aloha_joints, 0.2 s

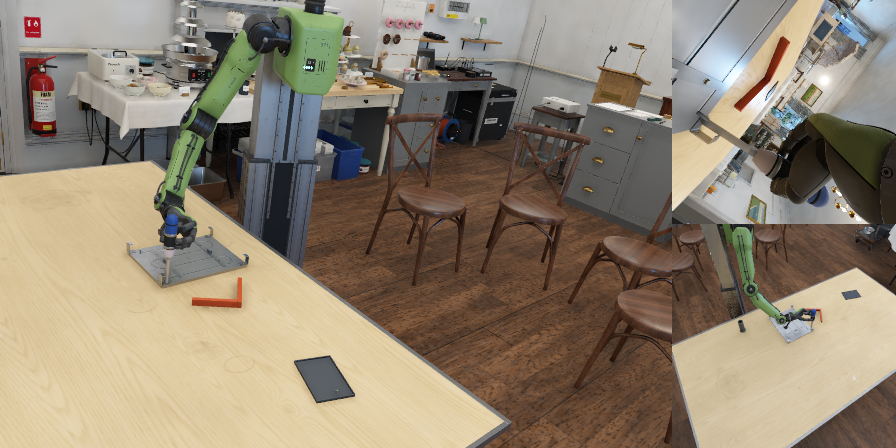R joints -8 30 48 50 -63, 447 -460 897, 84 -54 2, 54 84 -3, 26, tips 15 27 124, 23 67 125, 6 67 125, -10 43 56. Torso joints 871. Base. Camera 1931 -653 1657, -83 38 -40, 35 93 15
[-0.132, 0.518, 0.843, 0.875, -1.098, 0.27, 0.015, 0.027, 0.124, 0.023, 0.067, 0.125, 0.006, 0.067, 0.125, -0.010, 0.043, 0.056, 0.871, 0.000, 0.000, 0.000]

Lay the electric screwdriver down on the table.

[-0.143, 0.526, 0.862, 0.860, -1.089, 0.11, 0.021, 0.060, 0.111, 0.021, 0.052, 0.121, 0.006, 0.053, 0.120, -0.010, 0.043, 0.056, 0.871, 0.000, 0.000, 0.000]
